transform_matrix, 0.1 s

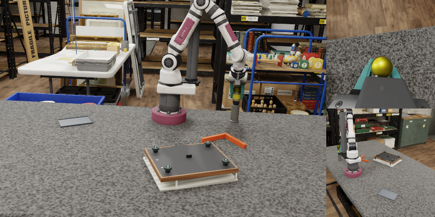R -21 323 129, -44 11 -89, 24 97 0, 36. Camera 1596 27 608, -94 -3 -33, -5 100 4
matrix: -0.863 0.245 -0.443 -0.021 0.217 0.970 0.113 0.323 0.457 0.002 -0.889 0.129; gripper: 0.036

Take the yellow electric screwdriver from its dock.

matrix: -0.862 0.245 -0.443 -0.021 0.218 0.970 0.112 0.323 0.457 0.000 -0.889 0.134; gripper: 0.000
